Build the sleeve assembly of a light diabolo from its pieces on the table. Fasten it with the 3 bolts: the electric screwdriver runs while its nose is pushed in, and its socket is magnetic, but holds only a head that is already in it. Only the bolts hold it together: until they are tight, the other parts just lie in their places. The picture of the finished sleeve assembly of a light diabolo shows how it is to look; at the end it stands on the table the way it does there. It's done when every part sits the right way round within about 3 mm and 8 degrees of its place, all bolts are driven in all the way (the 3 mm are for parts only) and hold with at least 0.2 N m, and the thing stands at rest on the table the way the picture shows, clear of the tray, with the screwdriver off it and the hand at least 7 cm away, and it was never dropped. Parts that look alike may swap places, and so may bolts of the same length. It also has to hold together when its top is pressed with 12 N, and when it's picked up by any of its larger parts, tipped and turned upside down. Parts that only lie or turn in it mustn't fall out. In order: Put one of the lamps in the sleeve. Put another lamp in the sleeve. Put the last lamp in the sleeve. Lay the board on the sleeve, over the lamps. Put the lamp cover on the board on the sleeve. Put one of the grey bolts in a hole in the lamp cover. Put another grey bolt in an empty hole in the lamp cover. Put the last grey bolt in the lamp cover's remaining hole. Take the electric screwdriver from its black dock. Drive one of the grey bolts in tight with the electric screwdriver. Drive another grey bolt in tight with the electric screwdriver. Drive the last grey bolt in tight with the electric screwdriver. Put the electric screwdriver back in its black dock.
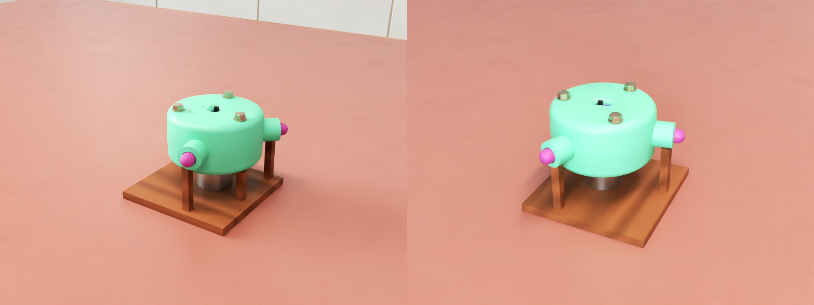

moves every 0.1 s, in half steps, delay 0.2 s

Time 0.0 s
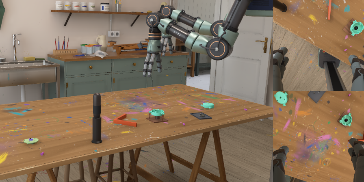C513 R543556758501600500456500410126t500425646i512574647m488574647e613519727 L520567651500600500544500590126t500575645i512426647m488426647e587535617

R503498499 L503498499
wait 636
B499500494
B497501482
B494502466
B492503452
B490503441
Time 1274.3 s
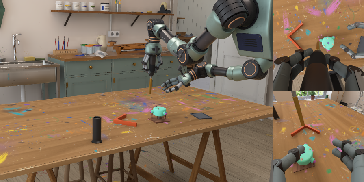C513 R542603724413547487480491598059t500461645i512538647m488537647e645565671 L519574702495600509591501541022t500519645i512481647m488480647e559546633

L450498422511484506500
L452498423509484503500t500489496
L450500422508484503500
L450500422506484502500
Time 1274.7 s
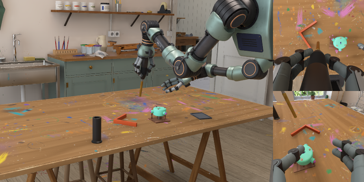C513 R542603724413547487480490598059t500461645i512538647m488537647e645564671 L507575686489598517586500551022t500519645i512481647m488480647e554557619

L448498421504484499500
L447496423503484497500
L447494425501486496500
L447496425499486496500
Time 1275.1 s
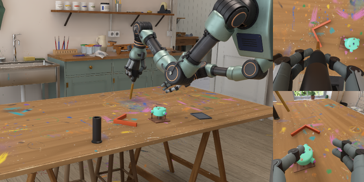C513 R542603724413547487480490598059t500461645i512538647m488537647e645564671 L496576670486597520579499561022t500519645i512481647m488480647e544562603

L448498426498484495500
L450500426496484494500
L452500427494484493500
L452498427492484493500
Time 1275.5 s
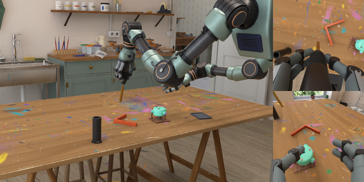C513 R542603724413547487480490598059t500461645i512538647m488537647e645564671 L484576655487597519572496569022t500519645i512481647m488480647e532559587

L453498425491484490500
L452498423489484490500
L452498423488484491500
L451498425486484491500
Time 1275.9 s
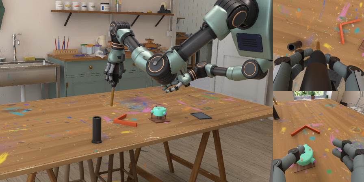C513 R542603724413547487480490598059t500461645i512538647m488537647e645564671 L474577639491599513563496577022t500519645i512481647m488480647e524552575

L455498432488486491500
L458496440488486491500
L471496457491490495500
L484496475494494498500
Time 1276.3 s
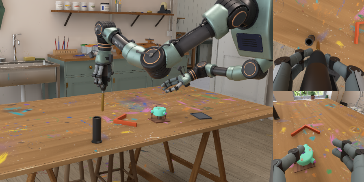C513 R542603724413547487480490598059t500461645i512538647m488537647e645564671 L463578624498600503554498584022t500519645i512481647m488480647e518545569

hold
hold
hold
L504494499
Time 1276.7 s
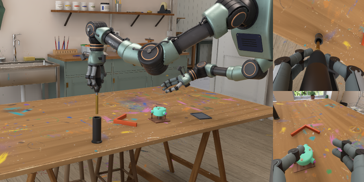C513 R542603724413547487480490598059t500461645i512538647m488537647e645564671 L458578618501600499549500587022t500519645i512481647m488480647e517543569

hold
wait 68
L503496499
L502500501
L503506503
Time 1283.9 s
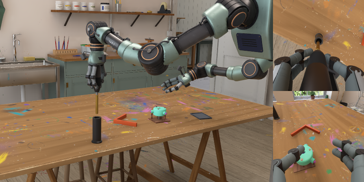C513 R542603724413547487480490598059t500461645i512538647m488537647e645564671 L458578618500600499549501587022t500519645i512481647m488480647e517543569

L504516506
L504526506498500499500
L502536505
L503548503
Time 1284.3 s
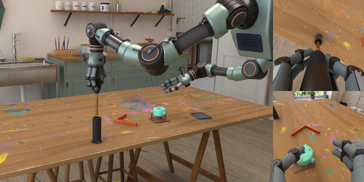C513 R542603724413547487480490598059t500461645i512538647m488537647e645564671 L458581619501600499549501587022t500519645i512481647m488480647e517543570

L504562499
L503568497
L503572497
L501566496
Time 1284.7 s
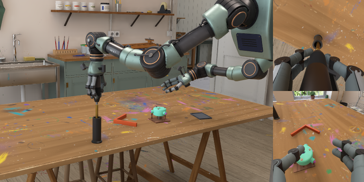C513 R542603724413547487480490598059t500461645i512538647m488537647e645564671 L458591619501600498549501587022t500519645i512481647m488480647e519547572

L503552497
L504534499
L504520499
L504508501
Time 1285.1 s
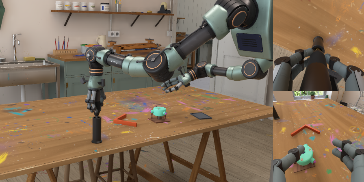C513 R542603724413547487480490598059t500461645i512538647m488537647e645564671 L457606619501600498549501587022t500519645i512481647m488480647e522550574

L504504501
L502504501t500494498i500505499m500505499
Lt500499500i500501500m500501500
Lt500501500i500499500m500499500
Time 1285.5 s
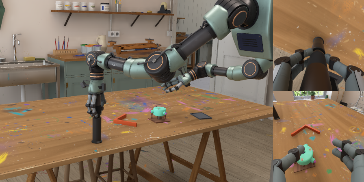C513 R542602723413547487480490598059t500461645i512538647m488537647e645564671 L458610619501600498549501587022t500519645i512481646m488480647e523551574

Lt500502500i500498500m500498500
hold
L504500501
Lt500506500i500494500m500495500
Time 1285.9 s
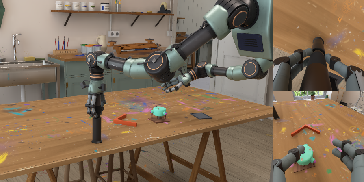C513 R542603724413547487480490598059t500461645i512538647m488537647e645564671 L458610619501600498549501587026t500522646i512479647m488478647e523551575

Lm500494499
hold
Lt500502500m500498500
Lt500506500i500495500m500495500
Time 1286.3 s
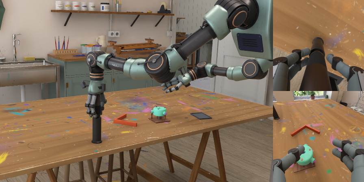C513 R542602724413547487480490598059t500461645i512538647m488537647e645564671 L458610619501600498549501587036t500527646i512474647m488473647e523551575

Li500495500m500496500
hold
hold
L503498497t500507500i500493500m500494500
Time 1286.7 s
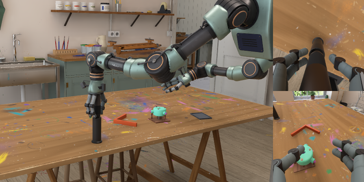C513 R542602724413547487480490598059t500461645i512538647m488537647e645564671 L458610619501600498549501587046t500532646i512469647m488469647e523551575

L503492499t500507500i500493500m500493500
L503478499t500506500i500494500
L504460499
L505440498
L507422498
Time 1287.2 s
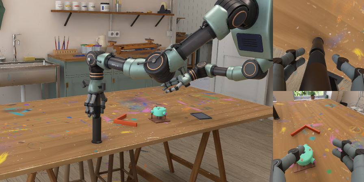C513 R542603724413547487480490598059t500461645i512538647m488537647e645564671 L458608619501600498549501587059t500539646i512463647m488462647e523551574

L503410497
L503412499
L501426498
L500446500
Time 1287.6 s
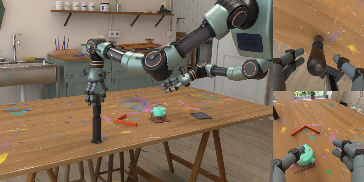C513 R542602724413547487480490598059t500461645i512538647m488537647e645564671 L458594619500600498549501587061t500540646i512462647m488462647e520548571

L502466501
hold
hold
L503498497
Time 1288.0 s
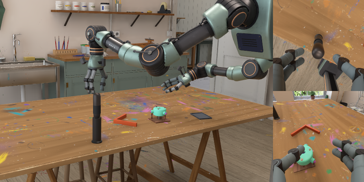C513 R542603724413547487480490598059t500461645i512538647m488537647e645564671 L457582619501600498549501587061t500540646i512462647m488461646e517544572

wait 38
Li500499500m500499500
R503496499 L502494501t500501500i500498500m500498500
R503492499 L502490501i500499500m500499500
R507484498 L511484510t500506500i500494500m500494500
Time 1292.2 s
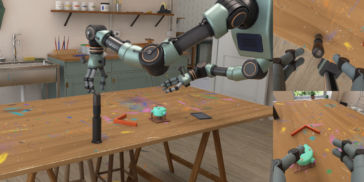C513 R542603724413547487480490598059t500461645i512538647m488537647e645564671 L458582619501600498549501587062t500540646i512461647m488461646e517544572

R515476501 L525482526502498501500t500501500i500499500m500499500
R526466503 L542486549504496499500t500508500i500492500m500492500
R538462507 L556492567507496498500t500504500i500499500m500499500
R540466506 L565502579507496498500t500509500i500491500m500491500
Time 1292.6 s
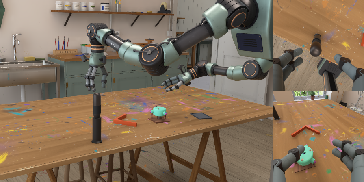C513 R543600724413547487480490598059t500461645i512538647m488537647e645565671 L459580621501600499549501587068t500543646i512458647m488458647e517544573

R533476504 L568510580506496500500i500497500m500497500
R521486501 L570518581504496499500t500508500i500491500m500491500
L570524583505496498500t500507500i500495500m500495500
L571528586505498498500t500506500i500492500m500492500
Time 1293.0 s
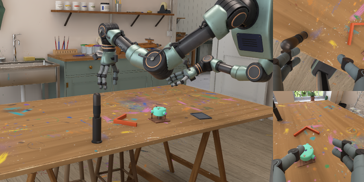C513 R550594725413547487480490598059t500461645i512538647m488537647e650568670 L471580637501600503546497589083t500551646i512452647m488452647e523550581

L574532583504500499500t500508500i500494500m500494500
R503496499 L576536583504500499500t500505500i500493500m500493500
L574538583504500499500t500507500i500493500m500493500
L568540582504502501500t500504500i500494500m500494500
